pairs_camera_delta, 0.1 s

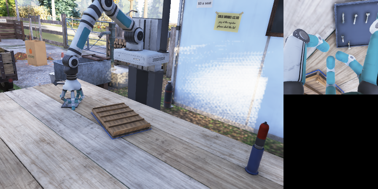R -413 50 1231, -6 94 35, 80 -16 57, 20, tips 0 -18 132, 111 -36 131, 10 15 133, -11 14 132, -113 -37 129. Base. Camera 1293, 5 -94 -34

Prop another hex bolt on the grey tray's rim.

position x=-7 y=+6 z=+14 rotation rx=-0.1 ry=+0.1 rz=+0.0 grip=-1 thumb thumb_x=+0 thumb_y=+0 thumb_z=+0 index index_x=+2 index_y=-1 index_z=-2 middle middle_x=+0 middle_y=+0 middle_z=+0 ring ring_x=+0 ring_y=+0 ring_z=+0 little little_x=+0 little_y=+0 little_z=+0 | base forward=+0 left=+0 turn_left=+0.0
